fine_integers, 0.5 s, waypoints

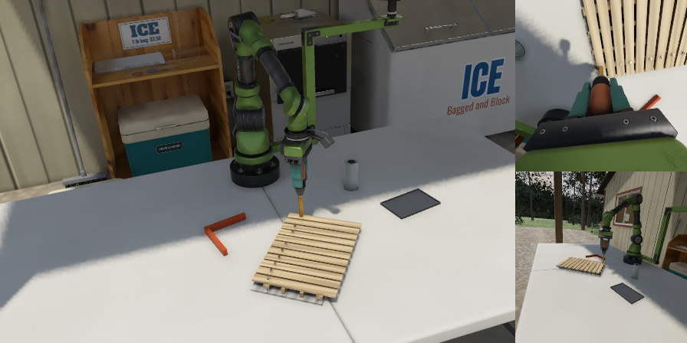R 331 45 912, 0 0 -100, 79 -61 0, 33. Camera 1477 -346 1622, -85 20 -49, 27 96 -8
33099,4533,91203,-28132,-13916,-22,3289

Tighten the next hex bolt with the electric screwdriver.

34349,3554,91380,-27100,-13424,800,0
